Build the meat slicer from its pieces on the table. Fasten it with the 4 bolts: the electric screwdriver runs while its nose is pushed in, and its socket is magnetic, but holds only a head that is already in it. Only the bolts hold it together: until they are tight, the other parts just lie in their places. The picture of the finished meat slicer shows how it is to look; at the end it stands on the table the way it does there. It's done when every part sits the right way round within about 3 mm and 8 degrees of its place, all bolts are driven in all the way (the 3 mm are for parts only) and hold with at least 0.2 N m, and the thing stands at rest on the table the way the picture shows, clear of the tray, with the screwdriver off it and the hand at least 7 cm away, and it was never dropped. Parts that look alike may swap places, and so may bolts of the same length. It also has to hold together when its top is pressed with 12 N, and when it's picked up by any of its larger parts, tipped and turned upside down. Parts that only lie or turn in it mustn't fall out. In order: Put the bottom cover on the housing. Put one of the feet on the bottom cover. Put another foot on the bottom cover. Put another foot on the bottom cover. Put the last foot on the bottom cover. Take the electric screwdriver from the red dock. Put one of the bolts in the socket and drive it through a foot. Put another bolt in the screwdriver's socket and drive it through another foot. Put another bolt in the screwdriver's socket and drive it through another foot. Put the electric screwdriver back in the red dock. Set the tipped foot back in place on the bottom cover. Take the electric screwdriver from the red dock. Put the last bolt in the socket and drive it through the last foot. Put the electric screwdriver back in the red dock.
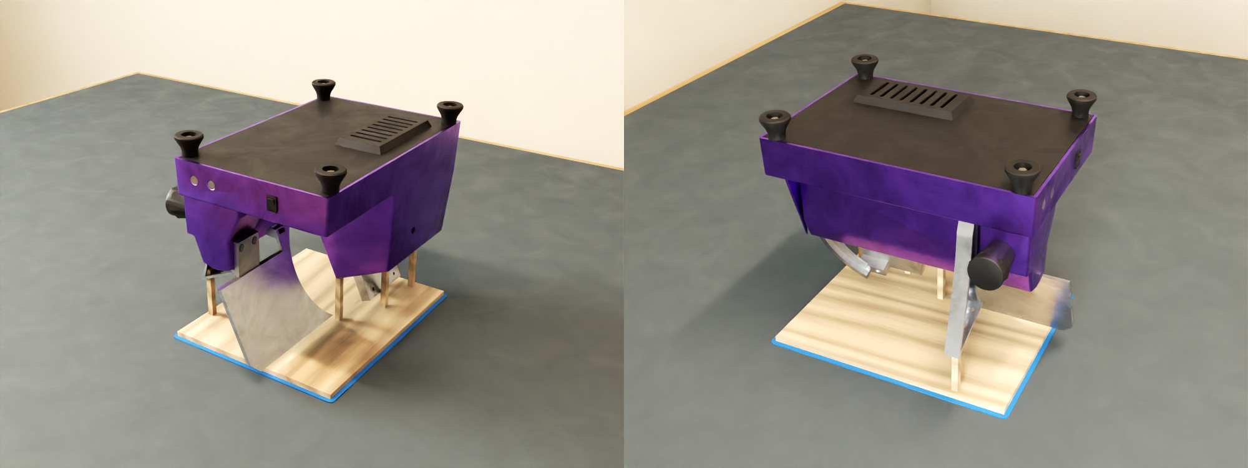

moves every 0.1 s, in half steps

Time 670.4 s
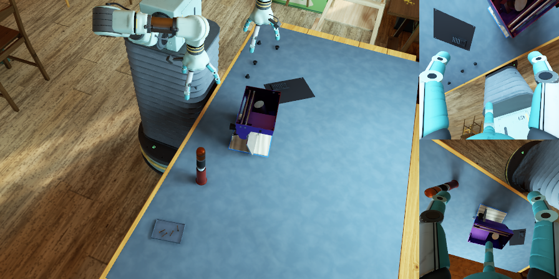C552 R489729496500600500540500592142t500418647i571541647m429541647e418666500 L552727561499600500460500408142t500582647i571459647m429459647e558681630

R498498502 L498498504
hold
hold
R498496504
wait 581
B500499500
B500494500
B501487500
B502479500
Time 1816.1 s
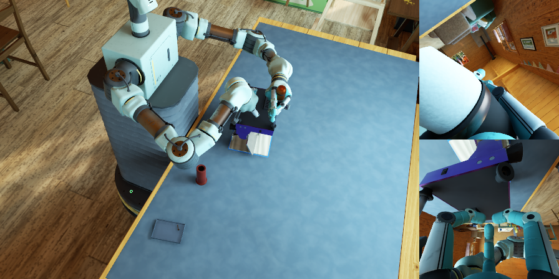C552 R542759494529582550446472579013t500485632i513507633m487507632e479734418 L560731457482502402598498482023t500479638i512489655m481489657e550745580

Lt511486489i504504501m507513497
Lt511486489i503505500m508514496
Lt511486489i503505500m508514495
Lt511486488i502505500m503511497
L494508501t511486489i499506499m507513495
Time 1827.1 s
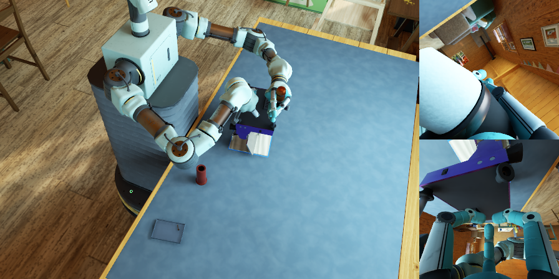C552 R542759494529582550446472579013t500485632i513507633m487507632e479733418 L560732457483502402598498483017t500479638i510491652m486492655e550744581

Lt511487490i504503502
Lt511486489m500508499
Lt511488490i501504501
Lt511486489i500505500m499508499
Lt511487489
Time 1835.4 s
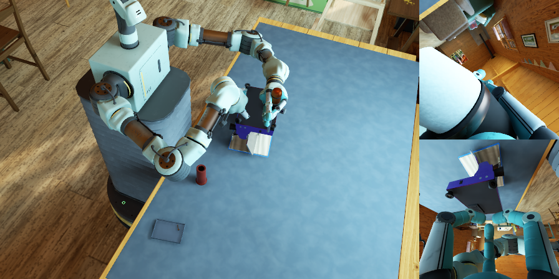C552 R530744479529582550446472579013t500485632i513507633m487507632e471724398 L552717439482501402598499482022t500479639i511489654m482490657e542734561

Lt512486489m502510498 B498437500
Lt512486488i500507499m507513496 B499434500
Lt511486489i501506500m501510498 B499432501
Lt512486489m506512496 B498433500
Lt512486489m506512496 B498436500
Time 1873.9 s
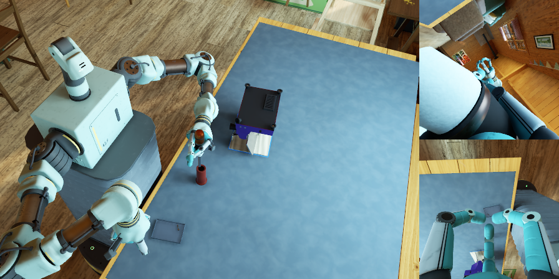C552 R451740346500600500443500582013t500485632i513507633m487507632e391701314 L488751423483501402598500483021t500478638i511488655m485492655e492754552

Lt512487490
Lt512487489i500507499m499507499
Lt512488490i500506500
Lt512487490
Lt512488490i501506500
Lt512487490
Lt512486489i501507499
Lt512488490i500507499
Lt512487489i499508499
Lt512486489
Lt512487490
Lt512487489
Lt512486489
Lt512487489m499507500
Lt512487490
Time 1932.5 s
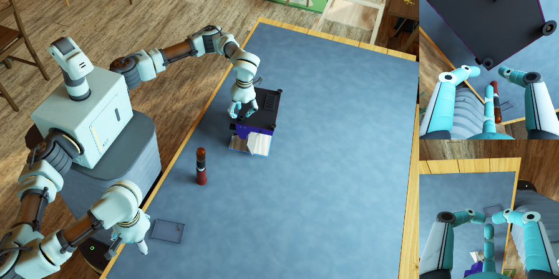C552 R451740346500600500443500582013t500485632i513507633m487507632e391701314 L532757484499600500593500464039t500528647i524486646m476486647e502716545

L511530515
L511536515t500497499i497501499m503502499
L509538511t500494498i493504498m507504498
L505534506
L500528502t500496499i495503498m505503498
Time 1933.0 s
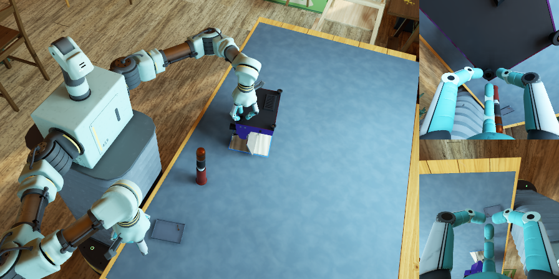C552 R451740346500600500443500582013t500485632i513507633m487507632e391701314 L534765486499600499593501464027t500523645i518489645m482489645e502720547

L498518502t500503502i504498502m496498502
Lt500504502m495497502
hold
hold
L498498500t500495500i496502500m503502500
Lm504502500
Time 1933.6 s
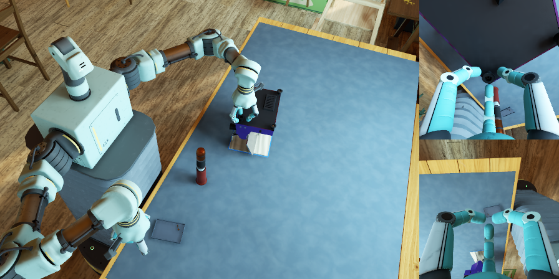C552 R451740346500600500443500582013t500485632i513507633m487507632e391701314 L534767486499600499593500464035t500526647i522487647m478487646e501721548

Lt500494500i495503500m504502500
Lt500494500i495503500m504502500
Li495503500m504503500
Lt500499500i499501500m502501500
Lt500495498i494503497m505503498
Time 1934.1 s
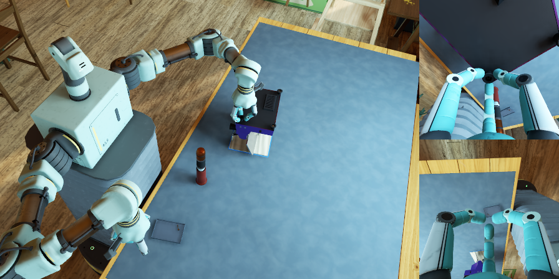C552 R451740346500600500443500582013t500485632i513507633m487507632e391701314 L534766486500600499593500464021t500517647i516491647m483490647e501721548

Lt500493497i491505496m508504496
hold
hold
Li497502499m503502499
hold
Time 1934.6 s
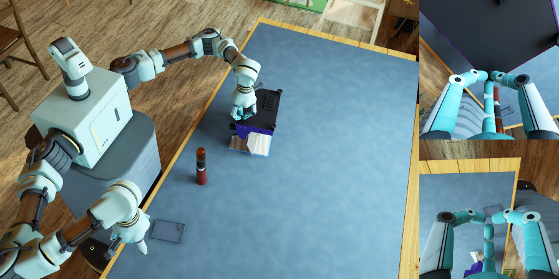C552 R450740346500600500443500582013t500485632i513507633m487507632e391701314 L534766487500600499593500464008t500511644i510494644m489493644e501721548

hold
hold
hold
hold
hold
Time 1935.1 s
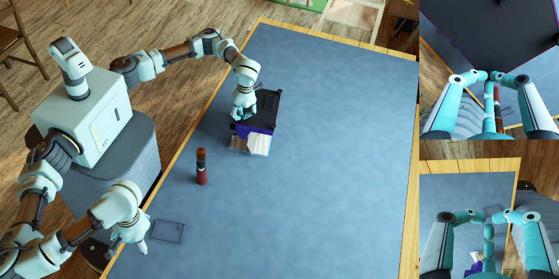C552 R450740346500600500443500582013t500485632i513507633m487507632e391701314 L534766487499600500593500464008t500510644i510494644m489493644e501721547

hold
hold
hold
Lt500501501i498501500m501501500
hold
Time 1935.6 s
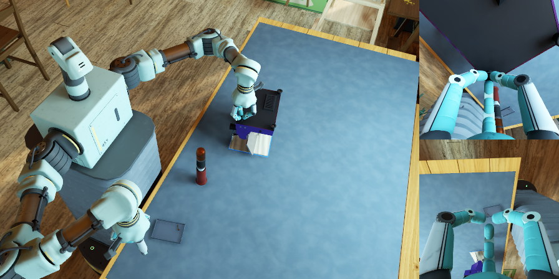C552 R451740346500600500443500582013t500485632i513507633m487507632e391701314 L534766486500600500593500464008t500510644i510494644m489493644e502721547

hold
Lt500502501i499502500
Li500501500m500501500
Lt500502501i501501500m499500501
hold
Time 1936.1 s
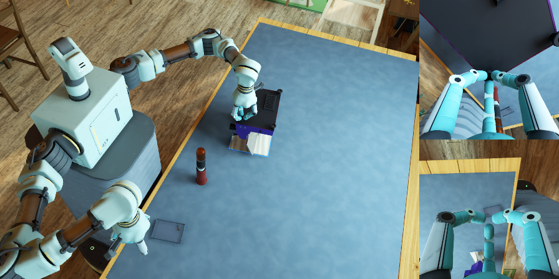C552 R451740346500600500443500582013t500485632i513507633m487507632e391701314 L535765486500600499593500464010t500513645i511493645m488493645e502721547

Li500501500
Lt500498499i498501499m502501499
Lt500497499i496502499m504502498
Lt500497499
Lt500497500i496502499m504502499
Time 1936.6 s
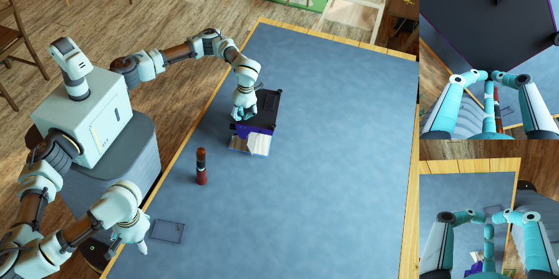C552 R450740346500600500443500582013t500485632i513507633m487507632e391701314 L534765486500600499593500464009t500513645i510494645m488493645e502721547

Li497502498
Li498501499m502502499
Li499500500m500501500
Lt500501501i500500501m499500501
Lt500502501i501499501
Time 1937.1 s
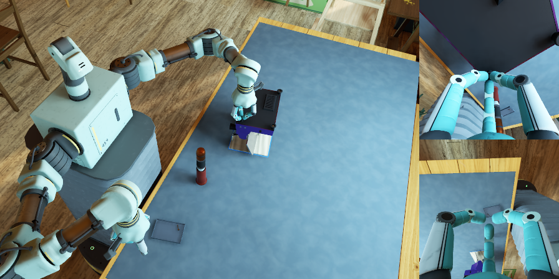C552 R450740346500600500443500582013t500485632i513507633m487507632e391701314 L534766486500600499593500464006t500510645i509495645m489494644e501721547

Lt500504501i502499501m499499501
Lt500504501i502499501
Lt500504501i502499501m499499501
hold
hold
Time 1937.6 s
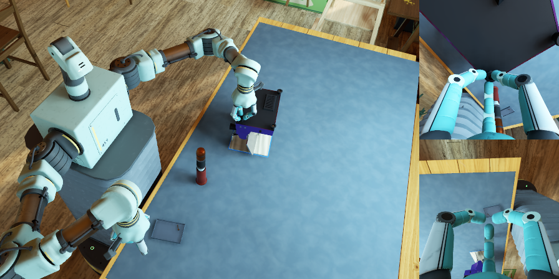C552 R451740346500600500443500582013t500485632i513507633m487507632e391701314 L534766486500600499593500464014t500514645i513492646m487491646e502721547

Lt500500501i498502499m502502499
Lt500498500i496503498m504504498
Li496503498m504504498
Lt500499500m503502499
Lt500499501m501501500
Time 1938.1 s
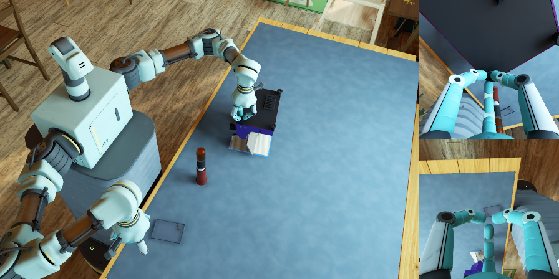C552 R450740346500600500443500582013t500485632i513507633m487507632e391701314 L534766486500600499593500464009t500512645i511493645m488493645e501721547

Lt500500501i499501500m500501500
Lt500503501i501500501
Li502499501
Lm500500501
hold
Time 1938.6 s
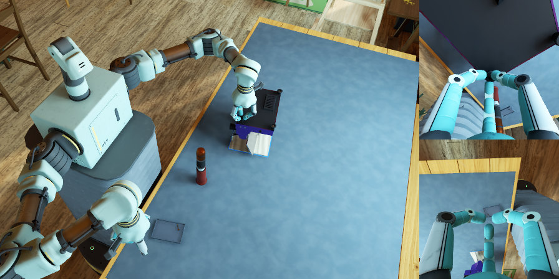C552 R451740346500600500443500582013t500485632i513507633m487507632e391701314 L534766486500600499593500464013t500513645i512492646m487492646e502721547

Lt500502501
Li500501500
Lm500501499
hold
hold
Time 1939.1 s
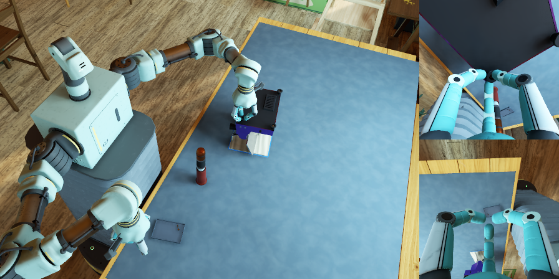C552 R451740346500600500443500582013t500485632i513507633m487507632e391701314 L535766486500600499593500464015t500515646i513492646m486492646e502721547

Lm501501499
Lt500498500i497502499m503502499
Lt500497499i496502498m504503498
Lt500497499m504503498
Lt500499500m502502499
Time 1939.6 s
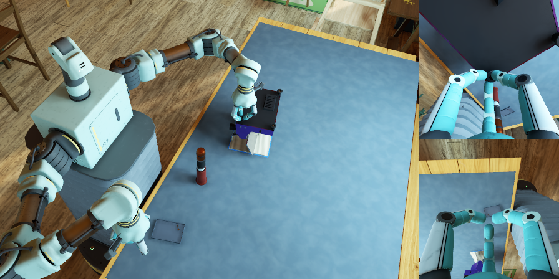C552 R451740346500600500443500582013t500485632i513507633m487507632e391701314 L534766486500600499593500464010t500513645i511493645m488493645e501721547

Li499501500m501501500
Lt500499501i499502500
Lt500502501i501500501
Lm500501500
Lm499500500
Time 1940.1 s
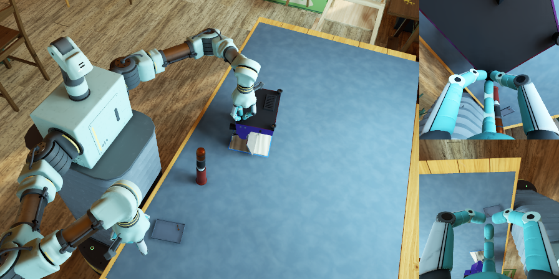C552 R450740346500600500443500582013t500485632i513507633m487507632e391701314 L534766486500600499593500464010t500512645i512493646m488492645e501721547

Lt500503501
Lm500500501
Lm501501500
Lt500500501i498502499m503503499
Lm503503499
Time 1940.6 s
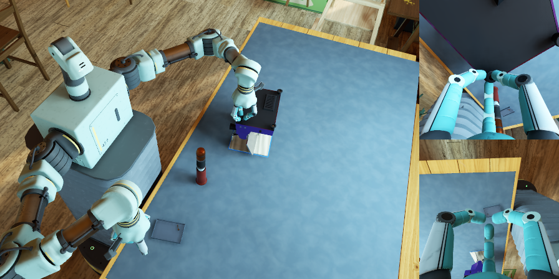C552 R451740346500600500443500582013t500485632i513507633m487507632e391701314 L534766486500600499593500464013t500514645i512492646m487492646e502721547

Lm502502499
Lt500501500i500501499
Li500501500m500501500
Lt500502501
hold
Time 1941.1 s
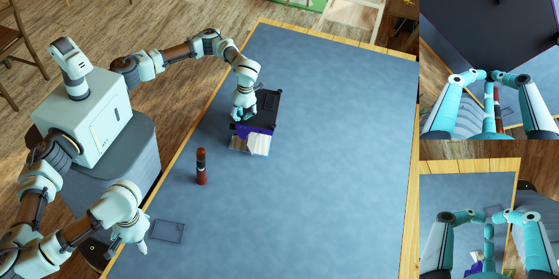C552 R450740346500600500443500582013t500485632i513507633m487507632e391701314 L534766486500600499593500464013t500513645i513493646m487492646e501721547

Lt500500501i497502499m503502499
Li498502499
Lt500501500i499501499m502502499
hold
Lt500502501m500501500
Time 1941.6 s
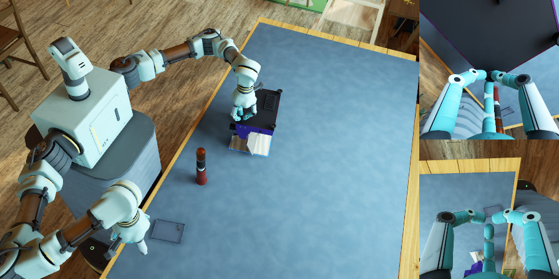C552 R450740346500600500443500582013t500485632i513507633m487507632e391701314 L534766486500600499593500464012t500513645i512493646m487492646e501721547

Lt500501501m501501500
Lt500498500i496503498m504503498
hold
Lt500499500i497502499
Lt500499500m502502499
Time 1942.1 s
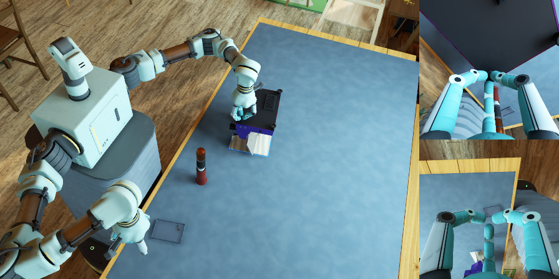C552 R450740346500600500443500582013t500485632i513507633m487507632e391701314 L534766486499600499593500464008t500511645i510494644m489493645e501721547

Lt500500501i500500501m500501500
Lt500501501m499500501
Lt500504501i502499501
hold
hold
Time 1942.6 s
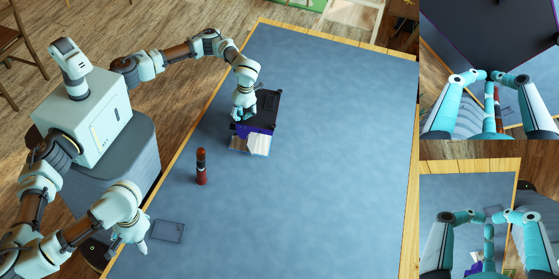C552 R450740346500600500443500582013t500485632i513507633m487507632e391701314 L534766486500600499593500464012t500512645i512493646m487492646e502721547

hold
Lt500499501i497502499m503502499
Lt500497499i494504497m506504497
hold
Lt500498500i496503499m503503499
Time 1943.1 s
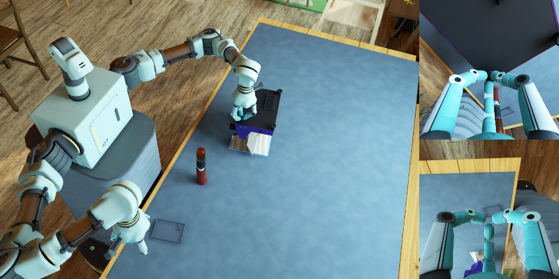C552 R450740346500600500443500582013t500485632i513507633m487507632e391701314 L534766486499600499593500464008t500511644i510494644m489493645e501721547

Lt500499501i499501500m501501500
Lt500500501i500500501m500500501
Lt500504501i502499501m499500501
Li502499501
Lt500504501m499500500
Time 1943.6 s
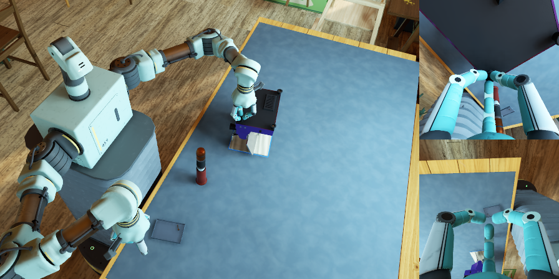C552 R450740346500600500443500582013t500485632i513507633m487507632e391701314 L534766486499600499593500464010t500512645i511493645m488492646e502721547

Li501500500
Lm500501500
Lt500500501i498501499m503502499
Lt500498500i495503498m506504498
Lt500497499i494504497m506504497
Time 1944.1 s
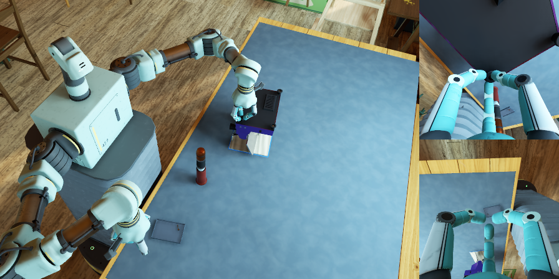C552 R451740346500600500443500582013t500485632i513507633m487507632e391701314 L534766486500600499593500464012t500513645i512492646m487492646e502721547

Lt500499500i496503499m504503499
Lt500499501i498502500m501502500
Lt500500501i500500501m500501501
Lt500503501i502499501m499500501
Lt500504501i502499501
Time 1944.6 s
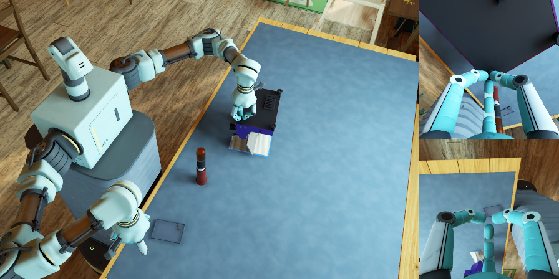C552 R450740346500600500443500582013t500485632i513507633m487507632e391701314 L534765486500600499593500464007t500510645i510494645m489493645e502721547

Lt500502501i500500501
Lt500503501i501500500
Lm500501500
hold
Lt500502501
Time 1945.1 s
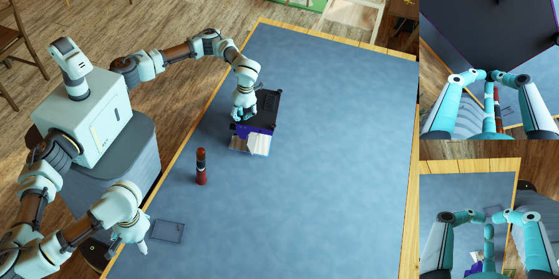C552 R451740346500600500443500582013t500485632i513507633m487507632e391701314 L534766486500600499593500464013t500513645i513492646m487492646e502721547

hold
hold
hold
hold
Lm501501499
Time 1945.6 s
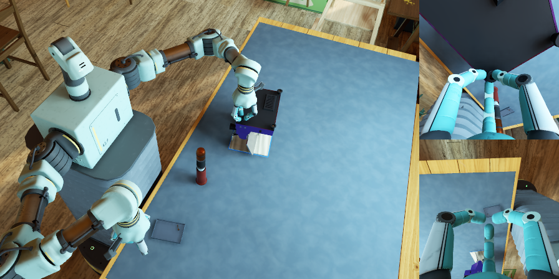C552 R451740346500600500443500582013t500485632i513507633m487507632e391701314 L535766486500600499593500464014t500515646i513493646m487492647e502721547

Lt500499500i499501500
Lm502501499
Li498501499
L496504502t500499500m502502499
hold
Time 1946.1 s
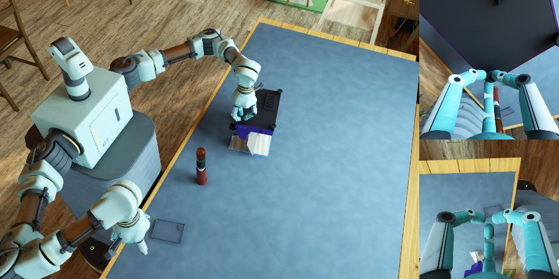C552 R451740346500600500443500582013t500485632i513507633m487507632e391701314 L534766486500600499593500464012t500514645i512492646m488492646e501721547

Li500501500m501502500
Li499501500
hold
hold
L500504500t500502501i500501500m501501499
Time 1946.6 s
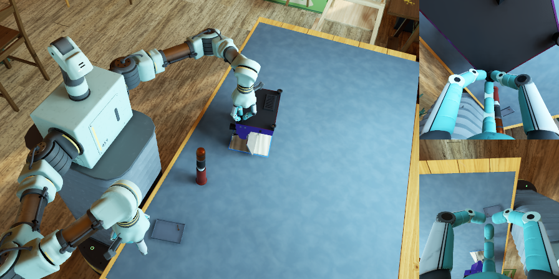C552 R450740346500600500443500582013t500485632i513507633m487507632e391701314 L534766486500600499593500464012t500512645i512492646m487492647e501721548

L500502500
L500500500
L498498500t500502501m501501500
L498496502t500501500i498501499m502502499
L496494502
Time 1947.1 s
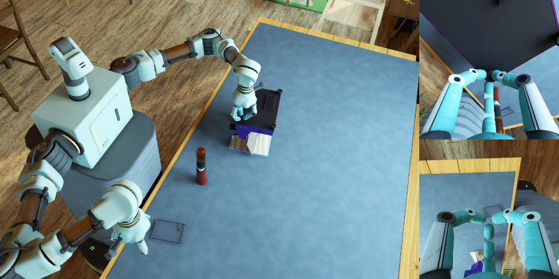C552 R451740346500600500443500582013t500485632i513507633m487507632e391701314 L534766486499600500593500464013t500514645i513493646m487492646e502721547

L498492500
L498492500t500498499i497502498m504503498
L498492500t500496499i495503498m505503498
L498492500m505503498
L498492500t500494499i495503498
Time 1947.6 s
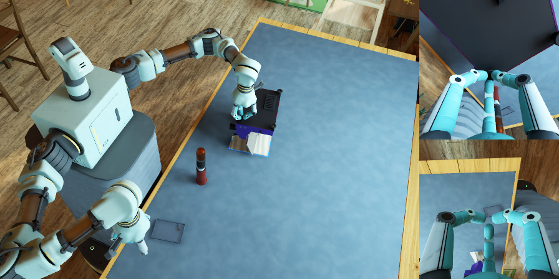C552 R451740346500600500443500582013t500485632i513507633m487507632e391701314 L534765486499600500593500464009t500513645i510494645m489494645e501720547

L498490500t500495499i496502499m502502499
L498490500t500496499i497502499m502501499
L498490502t500499499i499501499m500500499
L498490502t500503500i503499500m497499501
L498490502t500509501i508496501m492496502
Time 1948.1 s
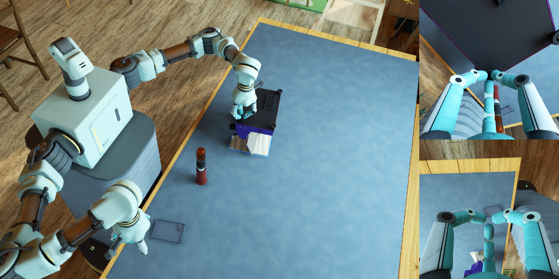C552 R451740346500600500443500582013t500485632i513507633m487507632e391701314 L534763486499600499593500464009t500513646i510493646m489493645e501720547

L498488500t500506501i506497502m495497502
L494480497t500510501i510495501m491495501
L487472493t500503500i504498500m497498500
L485470491t500507500i507496500m493496500
L485472491
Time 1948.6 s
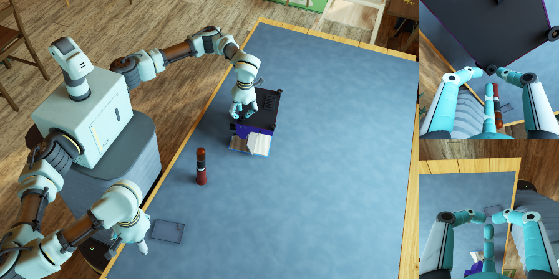C552 R451740346500600500443500582013t500485632i513507633m487507632e391701314 L533760486499600499593500464031t500524647i520488647m480488647e502718547

L489480493
hold
hold
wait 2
L496498502
hold
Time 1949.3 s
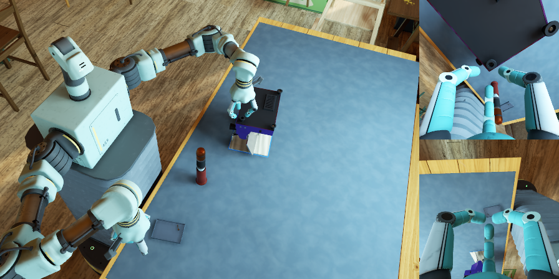C552 R451740346500600500443500582013t500485632i513507633m487507632e391701314 L532757485499600500593500464040t500528647i524486647m476486647e502716546

hold
L498498500
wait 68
L500502502
L504508504
L510518503
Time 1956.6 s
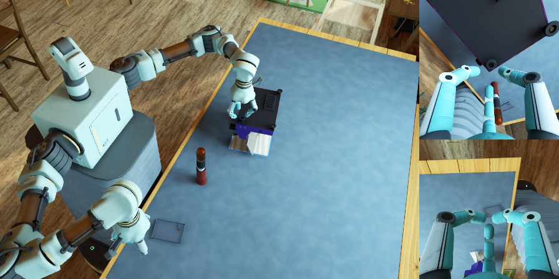C552 R451740346500600500443500582013t500485632i513507633m487507632e391701314 L532758485499600499593500464040t500528647i524486647m476486647e502717546

L516526505t500499500i499500500m501501500
L514530503
L512530503i499501500
L506526503t500499500
L502524502m501500500
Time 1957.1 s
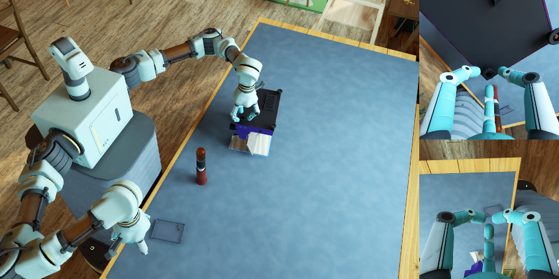C552 R451740346500600500443500582013t500485632i513507633m487507632e391701314 L535764485499600500593501464038t500527647i523487647m477487647e502720546

L498518502
L496512502
L498508502
hold
L498500500
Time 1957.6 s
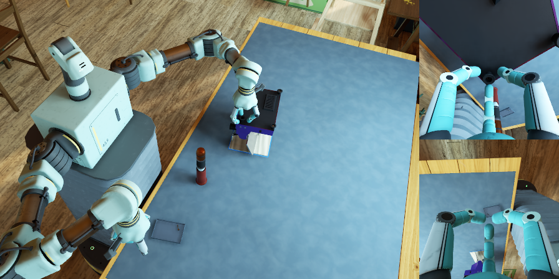C552 R451740346500600500443500582013t500485632i513507633m487507632e391701314 L535767485499600499593500464037t500526647i523487647m477487647e502722547

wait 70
L496498500
hold
hold
hold
Lt500494500i495503500m505503500
hold
